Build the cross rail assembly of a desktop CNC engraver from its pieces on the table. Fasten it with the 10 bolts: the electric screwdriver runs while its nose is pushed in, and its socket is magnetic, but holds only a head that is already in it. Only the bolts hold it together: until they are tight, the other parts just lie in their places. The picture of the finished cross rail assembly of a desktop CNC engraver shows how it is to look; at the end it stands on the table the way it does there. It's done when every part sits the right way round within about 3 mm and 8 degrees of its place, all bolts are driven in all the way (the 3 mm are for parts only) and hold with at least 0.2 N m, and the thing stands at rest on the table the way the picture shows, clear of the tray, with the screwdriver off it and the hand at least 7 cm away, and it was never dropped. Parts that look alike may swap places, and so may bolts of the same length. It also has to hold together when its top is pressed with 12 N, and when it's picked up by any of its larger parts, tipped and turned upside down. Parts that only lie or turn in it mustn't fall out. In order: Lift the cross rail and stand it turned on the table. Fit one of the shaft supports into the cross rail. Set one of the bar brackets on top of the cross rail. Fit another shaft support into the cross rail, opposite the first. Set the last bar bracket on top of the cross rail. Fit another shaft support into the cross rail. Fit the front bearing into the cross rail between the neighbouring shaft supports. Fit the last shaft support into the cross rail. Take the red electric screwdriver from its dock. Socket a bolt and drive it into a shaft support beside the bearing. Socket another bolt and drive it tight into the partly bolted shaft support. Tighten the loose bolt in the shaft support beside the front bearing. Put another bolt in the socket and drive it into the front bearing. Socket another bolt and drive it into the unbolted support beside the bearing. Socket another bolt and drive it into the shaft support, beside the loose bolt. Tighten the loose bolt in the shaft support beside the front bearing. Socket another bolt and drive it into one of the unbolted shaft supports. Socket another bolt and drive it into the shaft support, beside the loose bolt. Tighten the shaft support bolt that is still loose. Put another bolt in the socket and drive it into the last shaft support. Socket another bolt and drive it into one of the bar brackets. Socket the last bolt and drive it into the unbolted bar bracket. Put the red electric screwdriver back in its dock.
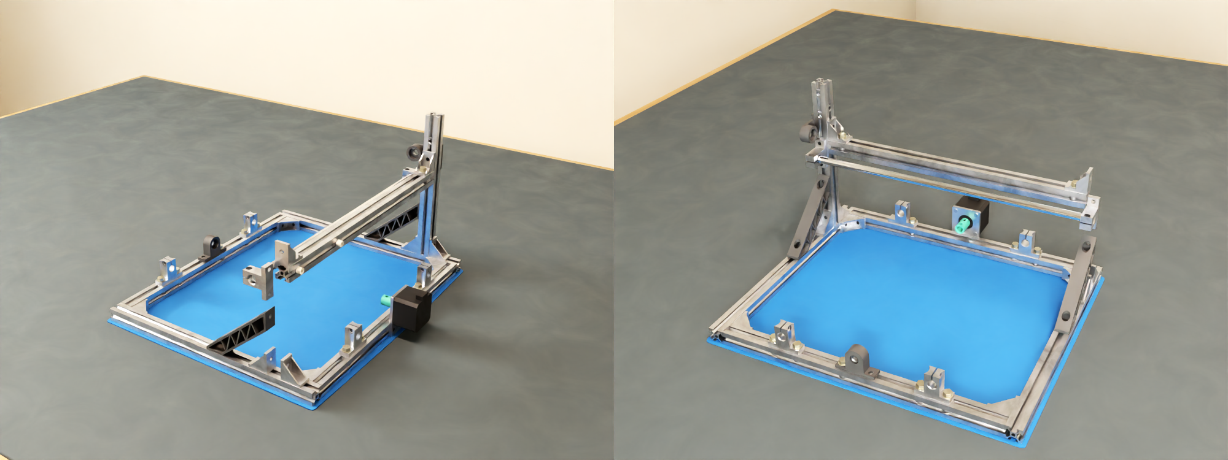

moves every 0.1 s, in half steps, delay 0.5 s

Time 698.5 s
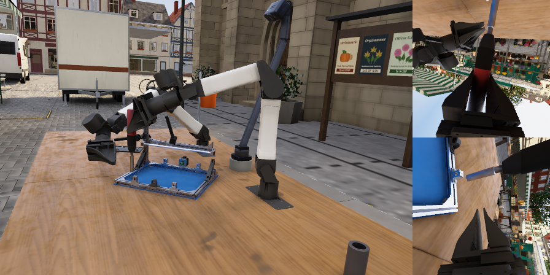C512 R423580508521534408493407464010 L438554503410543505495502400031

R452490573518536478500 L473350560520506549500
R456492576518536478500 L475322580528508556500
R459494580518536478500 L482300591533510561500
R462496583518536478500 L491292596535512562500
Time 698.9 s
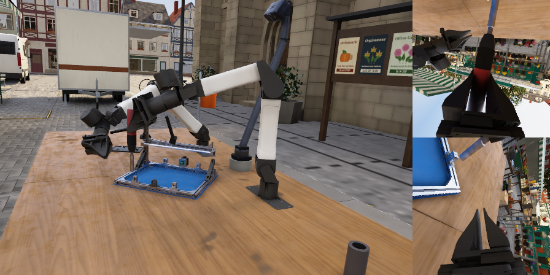C512 R412578519506543410472414457010 L438554504410542506495503400031

R464496585516538478500 L501292594539512560500
R468496584516538478500 L510296592540514557500
R472500585516536478500 L522300589542514555500
R474504585516536478500 L530306588543516550500
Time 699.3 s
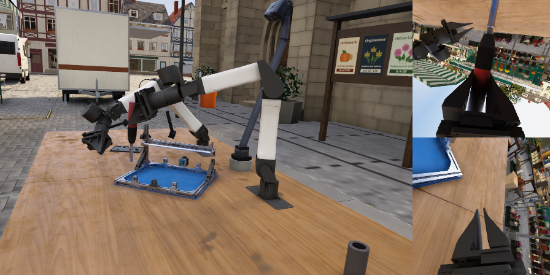C512 R404578531495553415453424455010 L436544515406532513491514401031

R479508586516536476500 L529342592543516542500
R485512587516538476500 L524386599541518530500
R490514590518538476500 L517426603537518521500
R494516593518538478500 L507460603535518513500
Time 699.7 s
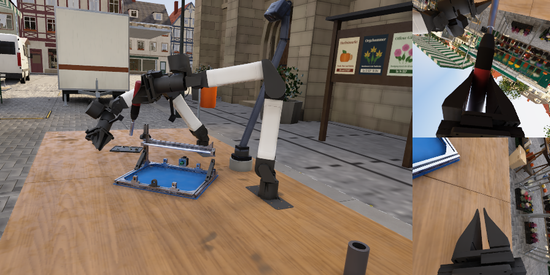C512 R398579545485562423435435461010 L437526531404513524480529406031

R497516596516538478500 L502494602532516506500
R503516597516536478500 L504516599528516498500
R506514599516536478500 L512532598525516495500
R506512599516538478500 L515536595525514493500
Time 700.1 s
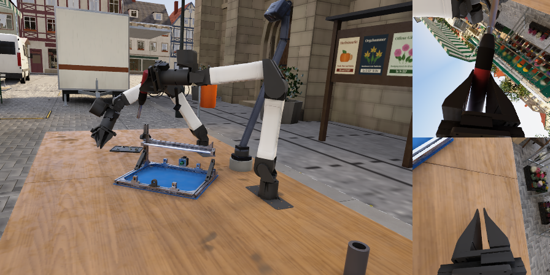C512 R394582559479571433420448471010 L441519547406504535470544415031

R510510600514538479500 L523534595525514493500
R516510597514538477500 L529526592525512493500
R524510597514538477500 L528510580524510497500
R530512596516538476500 L519494565523508502500
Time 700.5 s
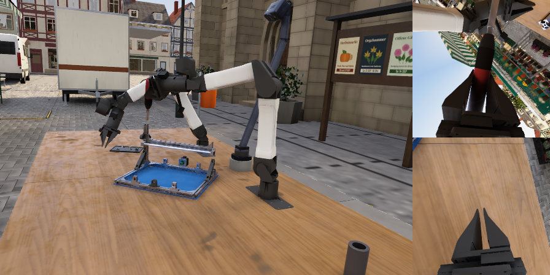C512 R393586575476580445409461484010 L442530563411509544468556423031

R536514595516536478500 L507472545522504508500
R538514594516536478500 L498456529521502512500
R541512594514536477500
R543510591514538477500
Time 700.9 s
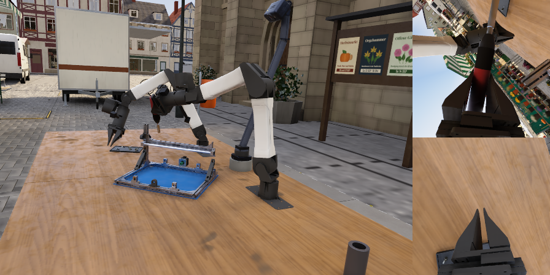C512 R395588591476587457403474502010 L448546577416521551473564428031

R546510587514538477500 L491438514
R549510580514536479500
R546508564513530481500
R541508551509524486500
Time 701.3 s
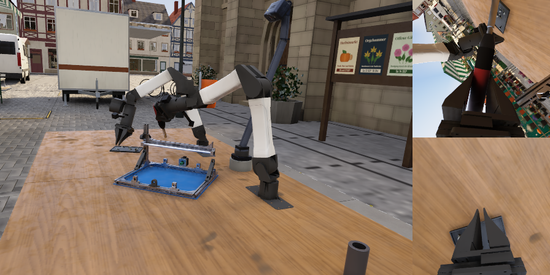C512 R400591607480593470403486520010 L450551581418524553474567430031

R529504533506516491500
R520502518505510493500
R510500510
hold
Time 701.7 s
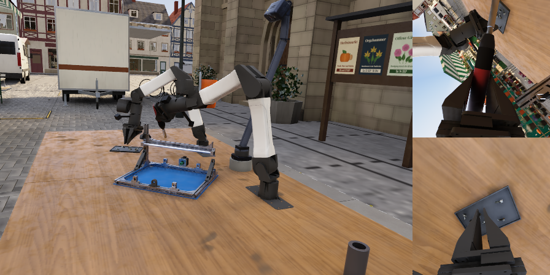C512 R407593620487597481408495539010 L450551582418523553474567430031

hold
hold
hold
hold
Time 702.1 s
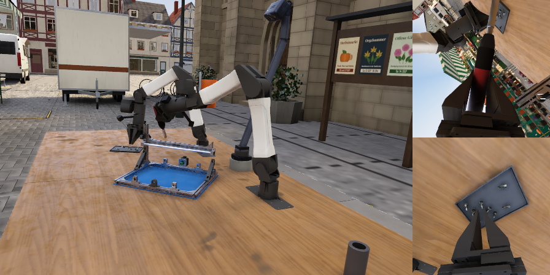C512 R410594624490598485410498545010 L450551582418524553474567430031

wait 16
L492436512
hold
hold
hold
R505500503 L492432512
R504504501 L491424508518500519500
R504514501500504498500 L491420506518500521500
R505528503498506498500
R505536503498508498500 L494420509
R505538503
R503534504
R502528502
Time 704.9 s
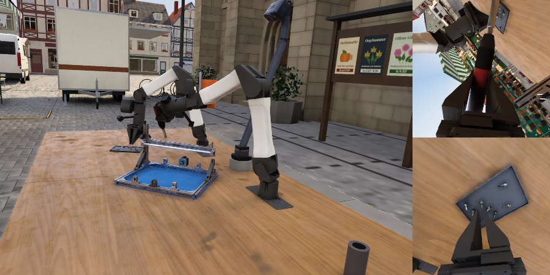C512 R411595624490598484411498545010 L450551581418524553474567430031

R504522499
R504518501498504498500
R504514501
hold
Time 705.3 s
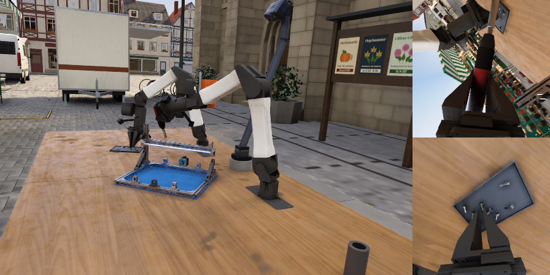C512 R411599624490598484412498547010 L450551581418524553474567430031

hold
R504510499500502498490
hold
R504510501
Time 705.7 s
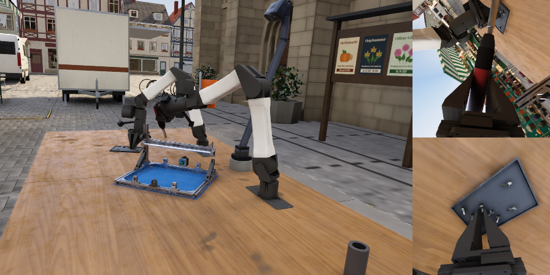C512 R411601624489598484412498548010 L450551581418524553474567430031

R506510501499502496500
hold
hold
hold
hold
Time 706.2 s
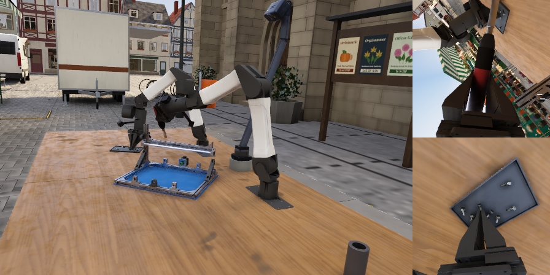C512 R411601624489598484412498548002 L450551581418524553474567430031

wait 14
R504508501
R500498500500500500500
R496486499500500502500
R494478501
R492470502
R492464500501498504500
R492460500501496506500
R493468497501492504500
R494480493502488500500
R492488491502480500500
R490496492504472499500
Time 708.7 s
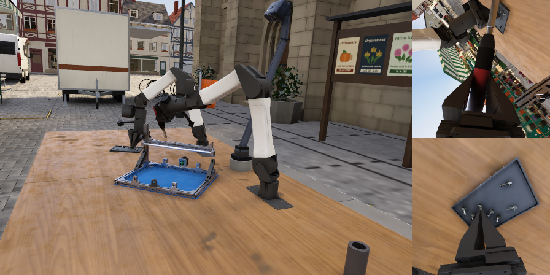C512 R411599624490598484412499548002 L450551581418524553474567430031

R488504492504466499500
R490506492505460497500
R488504490504456497500
R488504490504454497500
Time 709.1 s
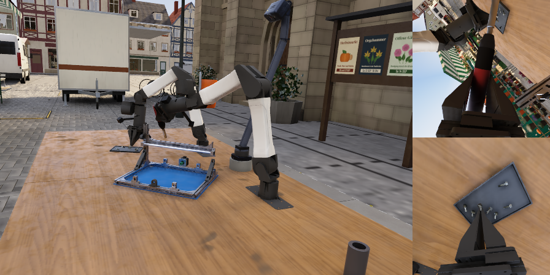C512 R410595623490598484410498544002 L450551581418524553474567430031

R486504493504454499500
R489506494504454499500
R489508496502454498500
R491508496502452498500
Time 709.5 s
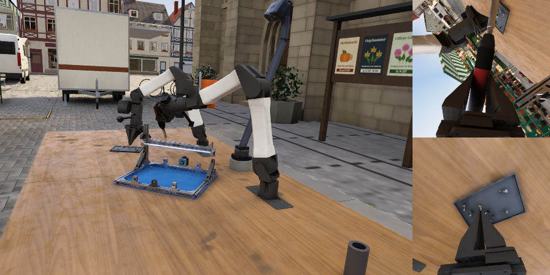C512 R409595622493599484403497525002 L450551581418524553474567430031

R491510496502452498500
R491512496502452498500
R491512498500452498500
R492512500500454498500
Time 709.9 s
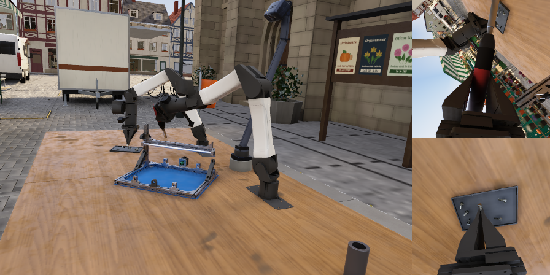C512 R407596621497599485400497499002 L450551581418524553474567430031

R494514501500460498500
R496518501499466496500
R502522500499476496500
R504526499
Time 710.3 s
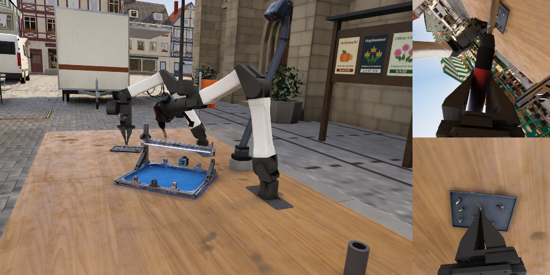C512 R405597620502599485404498472002 L450551581418524553474567430031

R504520499502492498500
hold
hold
hold
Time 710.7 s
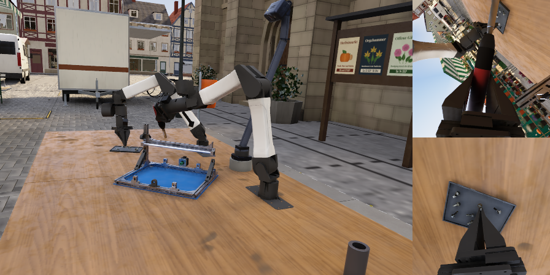C512 R404599621506599485413498451002 L450551581418524553474567430031

hold
hold
hold
hold
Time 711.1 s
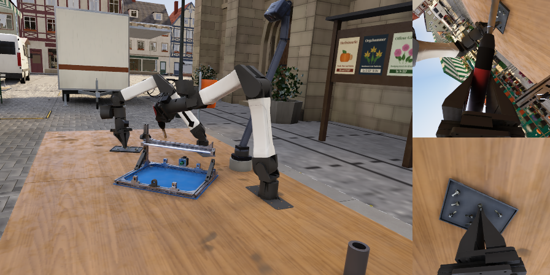C512 R404600621507599485415498448002 L450551581418524553474567430031

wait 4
R502512498500498498500
R502510498500500498500
R502514500
R502518502497502496500
R504520501
R504518499
hold
hold
R500508498500500498500
R497504496500498500515
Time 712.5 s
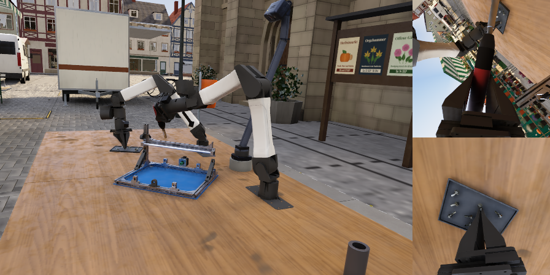C512 R404601621507599485414498449002 L450551581418524553474567430031

R497502496500500502512
hold
hold
hold
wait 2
